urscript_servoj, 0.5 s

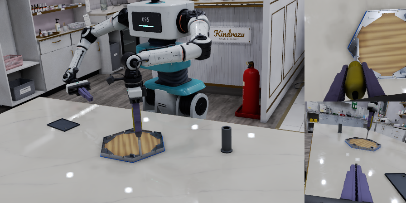R joints 31 71 -78 81 -6 64 -135, 363 -249 81, 17 96 -23, 98 -17 0, 2. L joints 75 43 -74 67 78 -91 165, 568 343 142, 0 1 -100, -60 -80 0, 34. Torso joints 397. Base. Camera 1464 1359 721, -66 -68 -34, -70 71 -7
servoj([0.5423, 1.2333, -1.3613, 1.4093, -0.1079, 1.1140, -2.3545]) # right
rq_move(252) # right
servoj([1.3050, 0.7466, -1.2986, 1.1646, 1.3541, -1.5796, 2.8849]) # left
rq_move(188) # left
set_torso([0.397])
set_base([0.000, 0.000, 0.0000])

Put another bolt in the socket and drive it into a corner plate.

servoj([0.5423, 1.2324, -1.3614, 1.4085, -0.1080, 1.1144, -2.3538]) # right
rq_move(255) # right
servoj([1.3005, 0.7469, -1.2922, 1.1632, 1.3523, -1.5788, 2.8818]) # left
rq_move(207) # left
